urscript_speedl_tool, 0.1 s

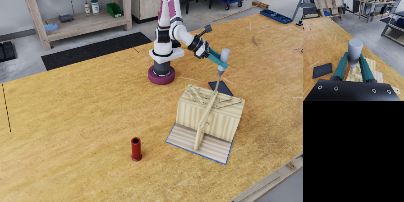R 320 546 854, 86 49 -16, -19 1 -98, 33. Camera 880, 1 67 74, 100 -1 0

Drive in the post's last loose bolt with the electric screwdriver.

speedl(in_tool([-0.006, 0.000, 0.004, 0.00, 0.00, 0.00]), a=5)
rq_move(255)
